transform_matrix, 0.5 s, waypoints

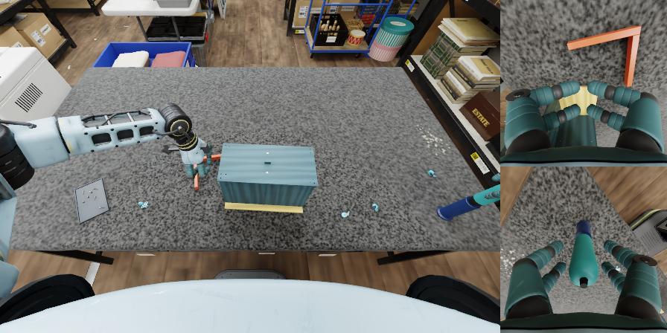R 348 -671 950, 0 0 -100, -71 70 0, 56, tips 18 -36 131, 19 36 131, -19 36 131, -19 -36 131. L 470 151 862, -1 -15 -99, 100 -5 -1, 8, tips 19 12 109, 19 -12 109, -19 -12 109, -19 12 109. Base. Head 0 58. Camera 123 -3 1434, 53 0 -85, 0 -100 0
right matrix: -0.702 -0.713 0.001 0.348 -0.713 0.702 0.004 -0.671 -0.003 0.002 -1.000 0.950; gripper: 0.056; thumb: 0.018 -0.036 0.131; index: 0.019 0.036 0.131; middle: -0.019 0.036 0.131; ring: -0.019 -0.036 0.131
left matrix: 0.050 0.999 -0.014 0.470 0.988 -0.051 -0.148 0.151 -0.149 -0.006 -0.989 0.862; gripper: 0.008; thumb: 0.019 0.012 0.109; index: 0.019 -0.012 0.109; middle: -0.019 -0.012 0.109; ring: -0.019 0.012 0.109
base: 0.000 0.000 0.000
head: 0.001 1.013

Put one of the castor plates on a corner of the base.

right matrix: -0.709 -0.705 -0.004 0.356 -0.705 0.709 0.003 -0.638 0.001 0.005 -1.000 1.044; middle: -0.019 0.037 0.131
left matrix: 0.050 0.999 -0.012 0.470 0.986 -0.052 -0.159 0.151 -0.159 -0.004 -0.987 0.862; index: 0.019 -0.013 0.109
